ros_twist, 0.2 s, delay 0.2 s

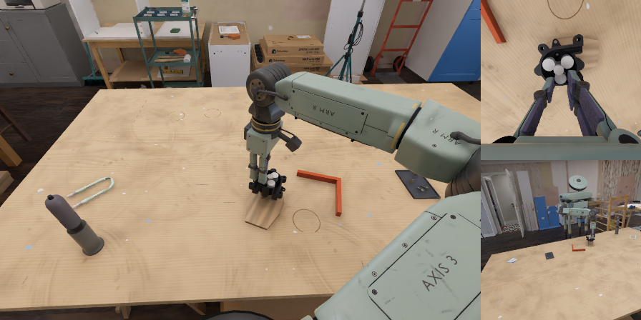R 672 -76 105, 0 0 -100, -84 55 0, 23. Base. Camera 238 -3 556, 73 -3 -68, -4 -100 0

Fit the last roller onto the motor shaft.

twist: {linear: {x: 0.005, y: 0.005, z: 0.040}, angular: {x: 0.01, y: 0.00, z: 0.09}}
gripper: {position: 0.023}
cmd_vel: {linear: {x: 0.000, y: 0.000}, angular: {z: 0.00}}
